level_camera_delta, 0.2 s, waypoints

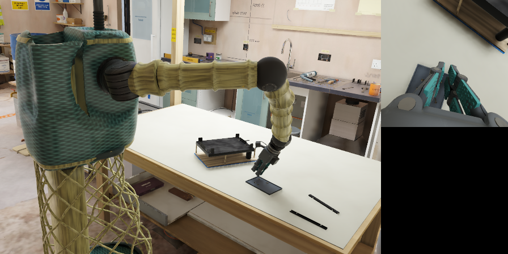R 365 749 1497, -31 89 33, 74 0 68, 12. Base. Camera 800, 1 34 94, 100 -4 0

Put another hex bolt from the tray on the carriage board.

R500500500501500500500 B500500500
